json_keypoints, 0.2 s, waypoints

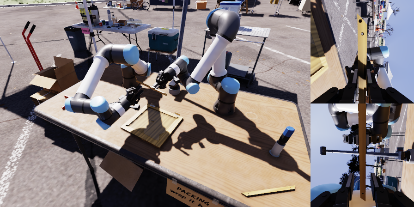R 449 -48 254, -93 25 26, -25 6 -97, 30. L 391 34 275, 93 -25 -26, 25 -7 97, 13. Camera 1122 430 773, -70 -39 -60, -47 88 -3
{"right": {"points": [561.5, -77.7, 222.9, 455.7, -49.8, 278.3, 443.1, -46.7, 230.0]}, "left": {"points": [278.6, 63.8, 305.7, 394.7, 33.0, 290.5, 386.5, 35.3, 258.7]}}

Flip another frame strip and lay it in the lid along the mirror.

{"right": {"points": [554.0, -75.2, 224.4, 448.3, -47.3, 279.8, 435.6, -44.2, 231.5]}, "left": {"points": [278.6, 63.8, 305.8, 394.1, 33.2, 288.0, 387.2, 35.2, 261.4]}}
